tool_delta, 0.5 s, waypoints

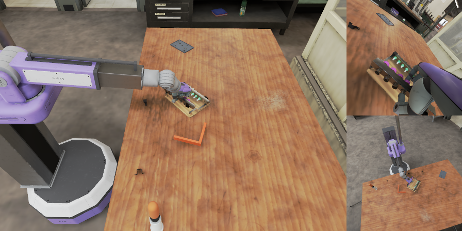R 30 826 840, -1 100 -2, 66 2 75, 14, tips 18 24 105, 17 74 106, 7 33 70, -8 29 64, -17 31 56. Base. Camera 1655, 0 75 66, 100 0 0

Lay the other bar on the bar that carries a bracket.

R510521519502499515486t498514492i503484494m500500500r500500499l500500501 B500500500
